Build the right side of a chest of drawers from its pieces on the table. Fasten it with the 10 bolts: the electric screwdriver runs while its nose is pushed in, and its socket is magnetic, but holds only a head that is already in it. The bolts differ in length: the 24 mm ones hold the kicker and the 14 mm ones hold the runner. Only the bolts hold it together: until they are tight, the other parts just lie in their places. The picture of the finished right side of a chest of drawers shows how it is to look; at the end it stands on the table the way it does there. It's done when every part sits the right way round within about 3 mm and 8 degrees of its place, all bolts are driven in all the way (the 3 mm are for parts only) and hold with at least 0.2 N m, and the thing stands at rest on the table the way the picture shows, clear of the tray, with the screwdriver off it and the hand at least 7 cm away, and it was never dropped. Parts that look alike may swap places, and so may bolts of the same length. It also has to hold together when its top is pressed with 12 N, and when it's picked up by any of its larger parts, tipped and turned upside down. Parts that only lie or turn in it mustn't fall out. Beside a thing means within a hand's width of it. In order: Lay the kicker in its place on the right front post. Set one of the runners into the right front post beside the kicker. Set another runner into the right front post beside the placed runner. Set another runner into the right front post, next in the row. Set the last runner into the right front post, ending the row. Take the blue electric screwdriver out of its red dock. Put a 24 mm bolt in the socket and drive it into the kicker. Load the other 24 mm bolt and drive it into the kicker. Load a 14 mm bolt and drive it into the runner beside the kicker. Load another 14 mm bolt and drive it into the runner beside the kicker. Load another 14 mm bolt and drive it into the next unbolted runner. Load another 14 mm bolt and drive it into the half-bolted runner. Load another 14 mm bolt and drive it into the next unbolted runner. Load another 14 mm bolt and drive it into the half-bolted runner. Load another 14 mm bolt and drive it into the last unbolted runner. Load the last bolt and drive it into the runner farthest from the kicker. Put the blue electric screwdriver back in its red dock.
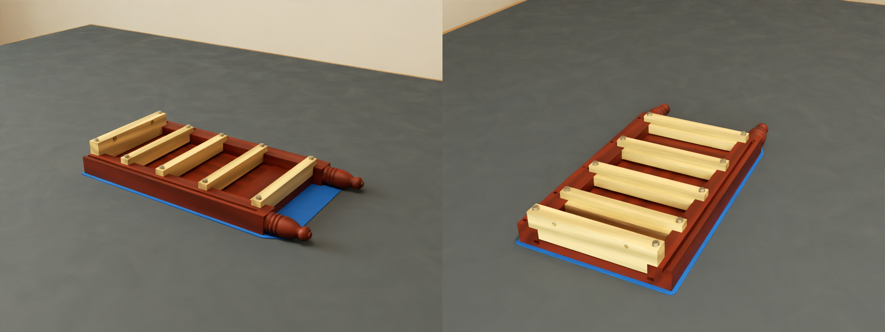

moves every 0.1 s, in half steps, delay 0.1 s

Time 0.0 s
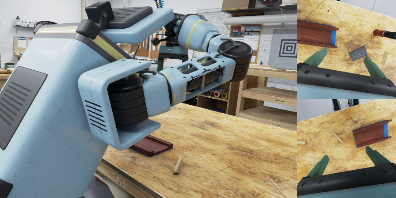C511 R525529492500600500432500574110e562505433 L453545574499600500432499574110e378489557

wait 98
R500500500500500500460
R507506492500506500460e505496486
R513516482500514500460e511488467
R528530466500524500461e519480439
R544544450500536500500e523476414
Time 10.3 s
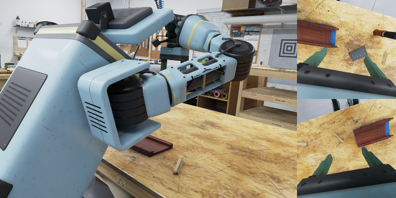C511 R527532489500600500438500578074e565503425 L453545574499600500432499574110e378489557

R553554440500546500500e525494405
R554558433500548500500
R552558431500548500500
R554558433500548500500e520532411
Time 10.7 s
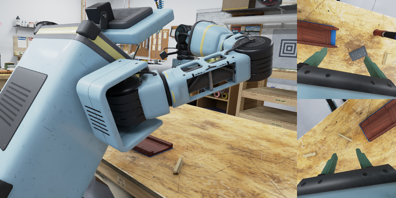C511 R538544476500600500468500595056e570506405 L453545574499600500432499574110e378490557

R552558434500548500500
R552556434500548500500
R552558434499548502500
R553560437500548500500
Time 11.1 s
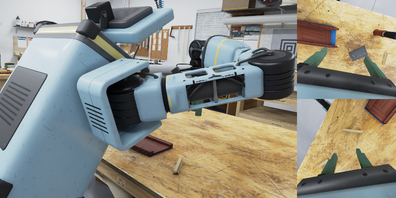C511 R549557461500600500505500600056e572514385 L453545574499600500432499574110e378489557

R553560437500548500500
R554558436500548500500e485532420
R552558434498548499500 Le500500500
R552558434498548499500
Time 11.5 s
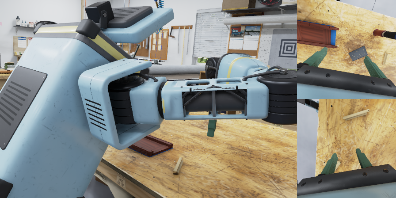C511 R561569446500600501541500591056e569522368 L453544574499600500432499574110e378489557

R552558434500548500500
R555554437501548498500
R555558437500548500500
R554560436500548500500
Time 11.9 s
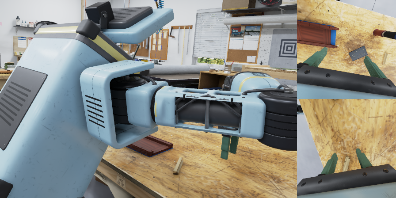C511 R573583432500600500572500570056e562530354 L453545574499600500432499574110e378489557

R551560439498544499500
R546558442498536499500
R538554451500522500500
R532548461500510500500
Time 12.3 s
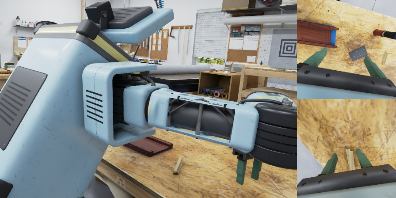C511 R584596418500600500589500545056e557533346 L453545574499600500432499574110e378490557

R524536473
R515524483
R507512492
hold
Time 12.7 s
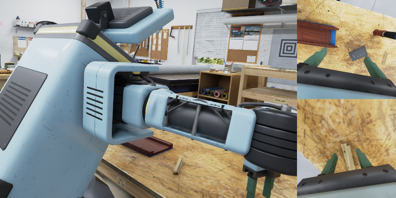C511 R588603413499600500590501543056e556533345 L453545574499600500432499574110e378489557

R500500500
R500500500
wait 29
R500504500
R500508500
R500510500
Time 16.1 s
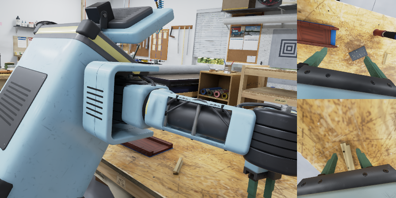C511 R588604413500600500590500543056e556534345 L453545574499600500432499574110e378489557

R498512499
R498512499
R500510500
R500510500
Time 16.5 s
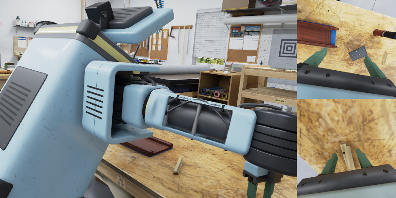C511 R588606413500600500590500543056e556534345 L453545574499600500432499574110e378489557

R500510500
R500510500
R500510500
R498510499
